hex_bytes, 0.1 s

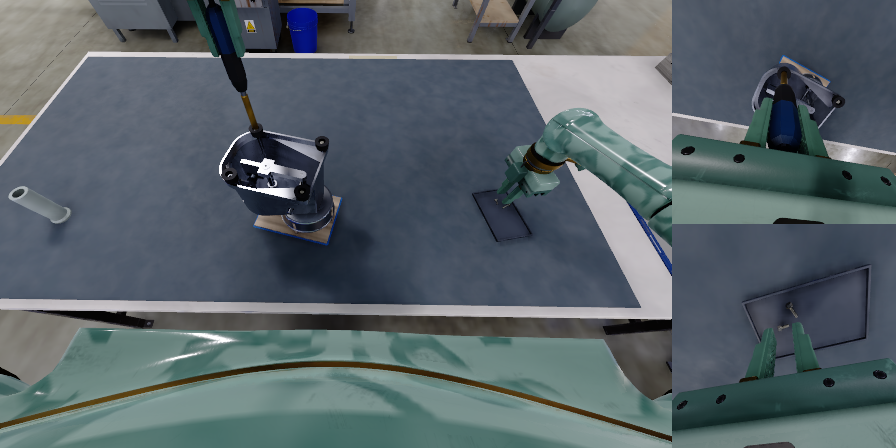R 437 550 373, 0 100 0, 13 0 -99, 21. L -170 224 431, 0 100 0, 100 0 -2, 28. Base. Head 1 62. Camera 1351, 0 89 47, 100 0 0

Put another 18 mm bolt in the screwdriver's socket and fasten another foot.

800800800800800800CF98097FC80D800800800D6B800800800800800
